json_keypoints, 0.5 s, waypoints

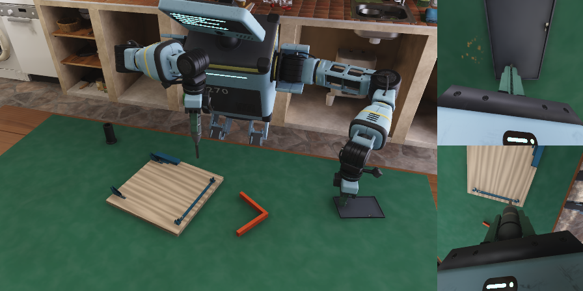R 512 -9 286, 0 -3 -100, -97 -26 0, 35. L 454 493 15, 0 1 -100, 100 4 0, 2. Base. Camera 1361 321 889, -76 -23 -60, -28 96 -1
{"right": {"points": [511.8, -5.6, 406.3, 538.8, -2.3, 286.3, 485.8, -16.4, 286.5]}, "left": {"points": [454.2, 491.9, 135.0, 465.3, 493.0, 15.1, 443.2, 492.1, 15.0]}, "base": [0.0, 0.0, 0.000]}

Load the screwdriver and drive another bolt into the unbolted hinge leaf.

{"right": {"points": [510.9, -5.6, 407.0, 533.4, -4.2, 287.0, 489.6, -15.5, 287.2]}, "left": {"points": [454.2, 492.0, 151.0, 464.3, 492.9, 31.1, 444.2, 492.2, 31.0]}, "base": [0.3, 0.4, 0.000]}
